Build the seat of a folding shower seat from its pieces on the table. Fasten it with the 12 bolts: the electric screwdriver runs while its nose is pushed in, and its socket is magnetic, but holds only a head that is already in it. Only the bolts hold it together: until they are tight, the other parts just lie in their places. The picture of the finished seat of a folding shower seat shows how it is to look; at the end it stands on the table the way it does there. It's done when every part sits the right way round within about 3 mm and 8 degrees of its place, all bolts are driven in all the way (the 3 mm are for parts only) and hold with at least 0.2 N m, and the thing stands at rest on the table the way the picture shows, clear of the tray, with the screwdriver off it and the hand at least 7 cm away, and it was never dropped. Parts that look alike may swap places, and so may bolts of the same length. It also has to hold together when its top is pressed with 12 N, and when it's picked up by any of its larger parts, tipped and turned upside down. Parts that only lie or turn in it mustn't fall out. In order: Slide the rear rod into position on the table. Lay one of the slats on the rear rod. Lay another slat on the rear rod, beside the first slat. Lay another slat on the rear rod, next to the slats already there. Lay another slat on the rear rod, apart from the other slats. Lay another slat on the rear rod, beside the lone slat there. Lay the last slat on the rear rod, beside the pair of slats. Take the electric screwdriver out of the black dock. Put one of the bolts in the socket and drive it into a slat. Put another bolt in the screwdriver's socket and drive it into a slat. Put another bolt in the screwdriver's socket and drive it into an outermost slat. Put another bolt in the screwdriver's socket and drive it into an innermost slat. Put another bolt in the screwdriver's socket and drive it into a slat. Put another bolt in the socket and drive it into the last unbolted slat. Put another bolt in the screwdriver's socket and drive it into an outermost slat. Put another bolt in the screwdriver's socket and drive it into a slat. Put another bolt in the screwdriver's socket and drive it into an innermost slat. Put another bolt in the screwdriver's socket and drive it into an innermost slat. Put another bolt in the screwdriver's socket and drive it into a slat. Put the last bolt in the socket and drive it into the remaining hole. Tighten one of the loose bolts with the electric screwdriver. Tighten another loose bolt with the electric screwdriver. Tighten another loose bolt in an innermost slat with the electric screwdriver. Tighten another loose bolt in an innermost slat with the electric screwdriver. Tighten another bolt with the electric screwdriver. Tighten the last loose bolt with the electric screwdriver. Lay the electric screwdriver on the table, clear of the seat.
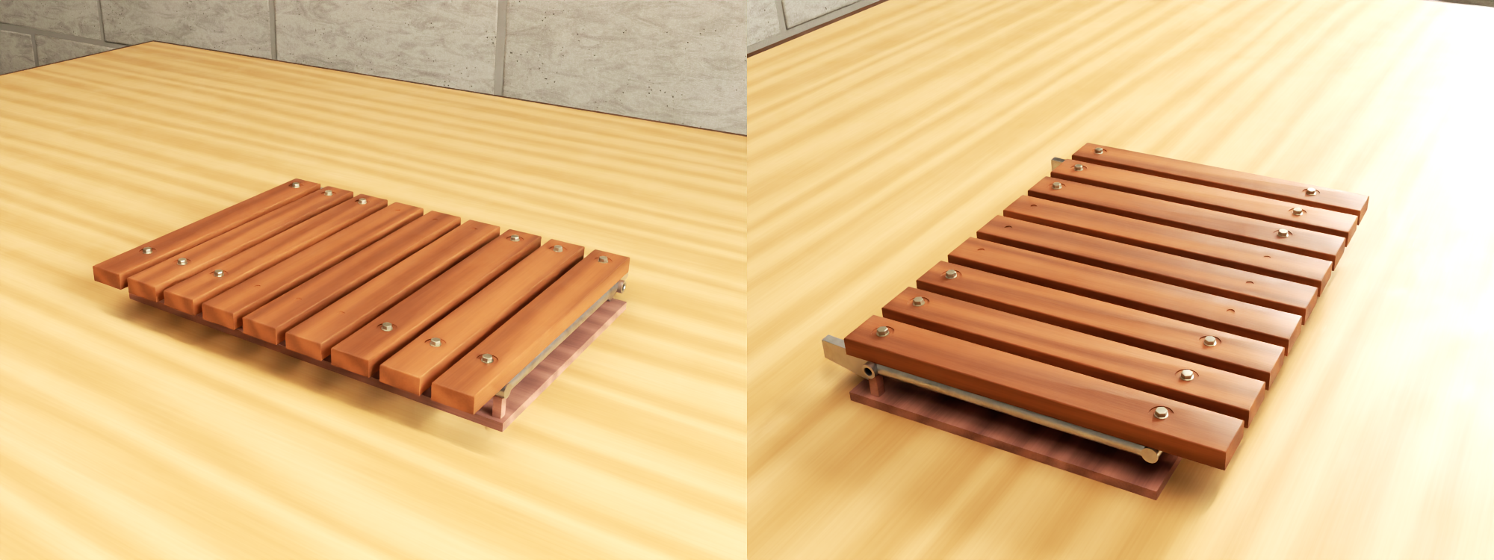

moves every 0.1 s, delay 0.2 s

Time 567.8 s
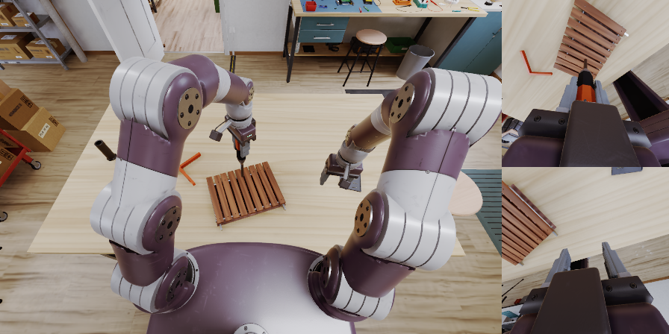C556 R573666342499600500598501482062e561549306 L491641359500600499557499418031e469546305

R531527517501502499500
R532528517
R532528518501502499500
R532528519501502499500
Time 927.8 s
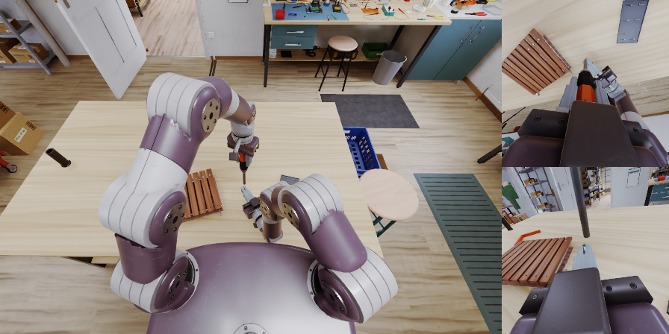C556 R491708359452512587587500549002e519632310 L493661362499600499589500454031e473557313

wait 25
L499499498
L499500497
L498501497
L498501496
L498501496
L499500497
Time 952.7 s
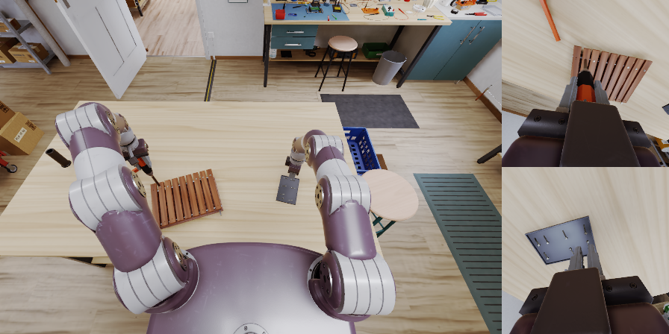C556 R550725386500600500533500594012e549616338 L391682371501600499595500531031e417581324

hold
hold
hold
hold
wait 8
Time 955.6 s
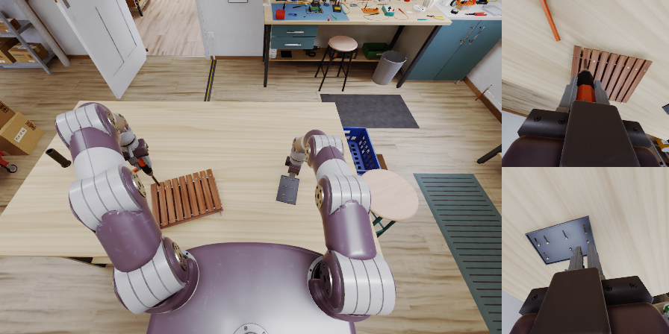C556 R550725386500600500533500594012e549616338 L391682371501600499595500531031e417581324

L502500496
L502500497
L501501499
L501501499
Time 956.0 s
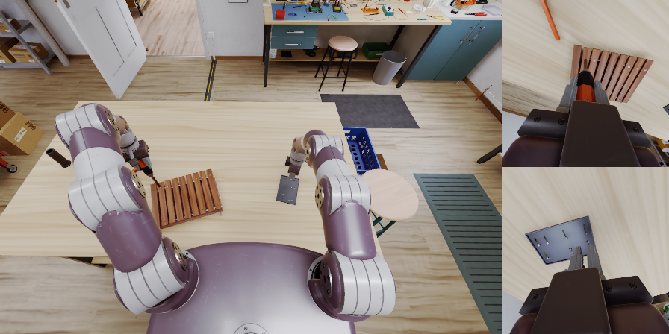C556 R550725386500600500533500594012e549616338 L392683370501600499595500531031e417581324

L501500499
L502499499
L502499499
L501500499
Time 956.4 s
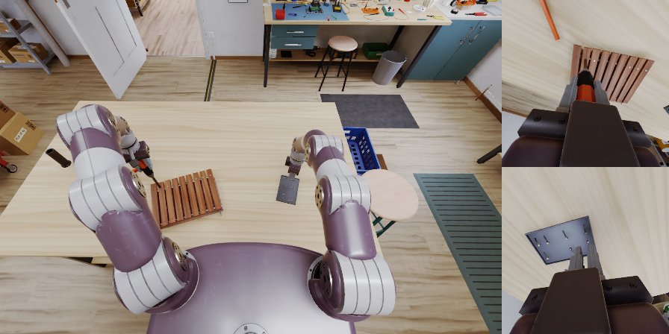C556 R550725386500600500533500594012e549616338 L392685370501600499595500531031e417582324

hold
L500500499
L499500499
L499500499
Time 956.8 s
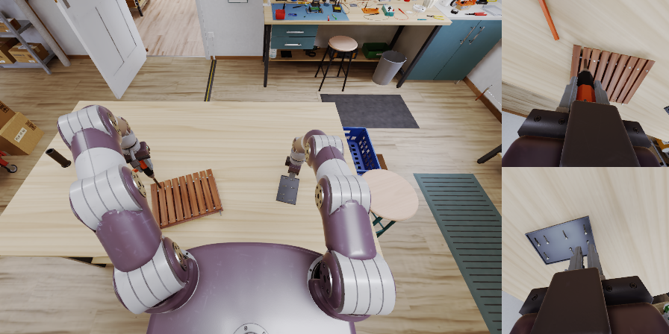C556 R550725386500600500533500594012e549616338 L392685370501600499595500531031e417582325

L500500499
L500500499
L501500499
L501498499
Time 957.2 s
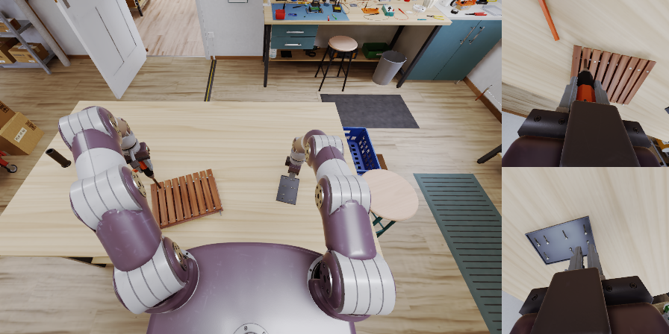C556 R550725386500600500533500594012e549616338 L391687370501600499595500531031e417583325

hold
hold
hold
hold
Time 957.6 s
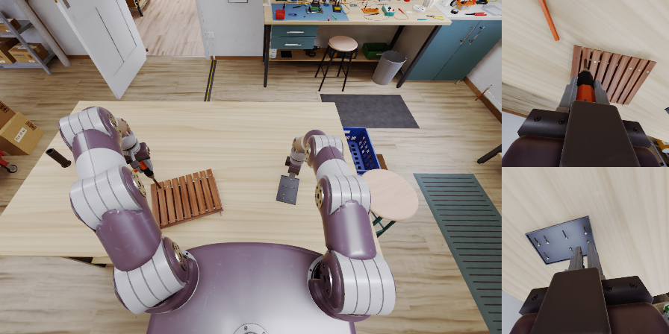C556 R550725386500600500533500594012e549616338 L391687370501600499595500531031e417583325

hold
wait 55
R501499499500500500496
R503503498
R507508498500501500500 L500498500
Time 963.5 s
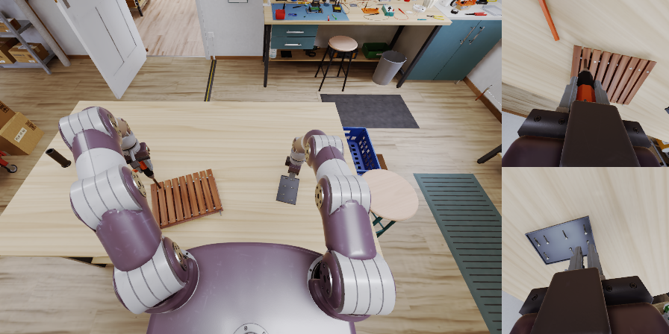C556 R550725386500600500533500594011e549616338 L391687370501600499595500531031e417583325

R511514498
R512518498501502500500 L500498498
R510517499
R506513499 L502498497
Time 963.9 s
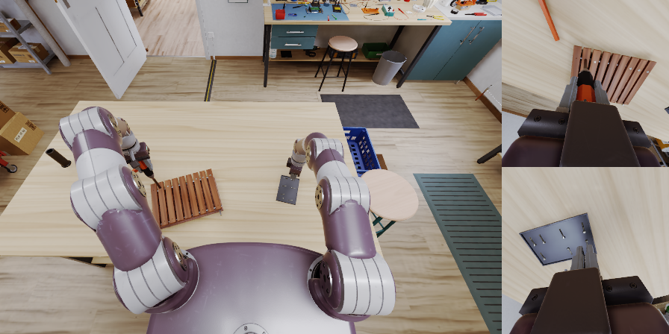C556 R554730385500600499534501594006e552622338 L391687371501600498595499531031e416584325

R502509499500500500500
R500506499 L502498499
R500504499
R500502499 L502498500
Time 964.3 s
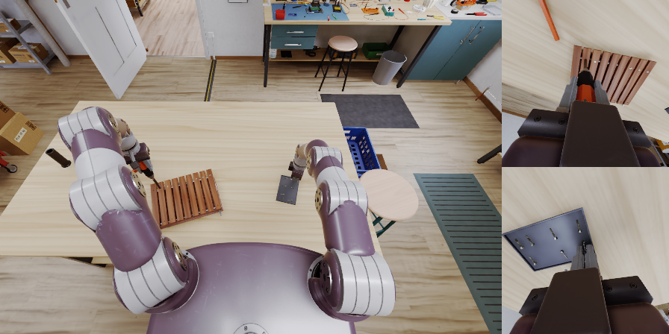C556 R555736386500600500535500594006e552628337 L391687370501600499595500531031e417583325

R500502499
L500498501
hold
L499498500
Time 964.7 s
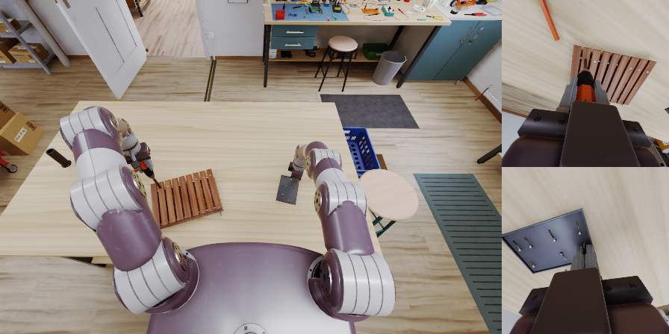C556 R555736386500600500535500594006e552629337 L391687371500600499595500531031e417584326

L499498499
L500498498
hold
L501498500
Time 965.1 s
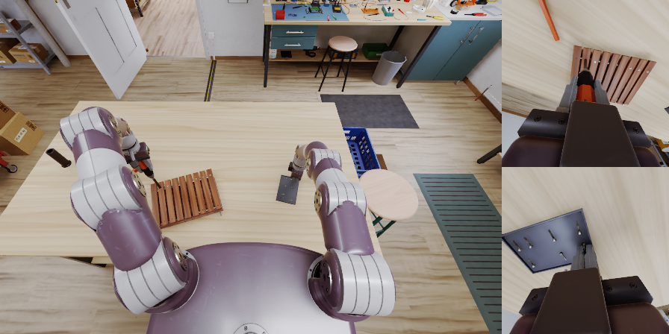C556 R555736386500600500535500594006e552629337 L391687371501600499595499531031e416584326

hold
L502499500
L502500499
L501501499
